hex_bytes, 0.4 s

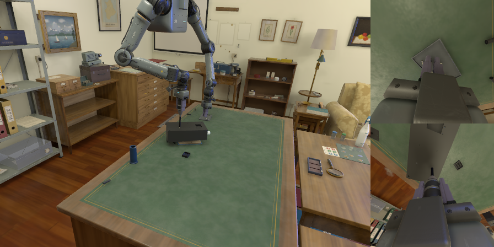R -5 489 1382, 0 100 1, 60 1 -80, 37. L 207 711 1853, -7 100 -3, -50 0 87, 10. Base. Camera 750, 2 40 92, 100 -5 0

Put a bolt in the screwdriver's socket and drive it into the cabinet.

81F7D380A7F37F2801B5A800800800800800800E51800800800
